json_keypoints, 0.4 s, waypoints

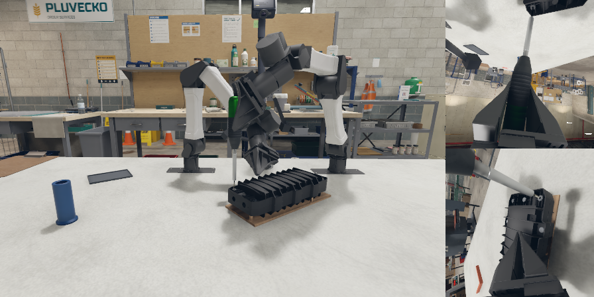R 354 -63 93, 78 13 -61, -39 -67 -63, 3. L 391 -127 229, 14 -81 -57, 99 15 3, 35. Camera 1019 -143 312, -97 -3 -22, -3 100 0
{"right": {"points": [260.5, -78.1, 166.4, 358.5, -55.3, 100.0, 349.5, -70.5, 85.5]}, "left": {"points": [374.6, -29.8, 296.7, 418.3, -123.3, 229.4, 363.8, -131.3, 227.9]}}

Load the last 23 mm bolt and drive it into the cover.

{"right": {"points": [260.6, -78.2, 166.5, 358.7, -55.3, 100.3, 349.5, -70.8, 85.5]}, "left": {"points": [374.8, -29.7, 296.6, 413.4, -123.9, 229.2, 369.0, -130.5, 227.9]}}
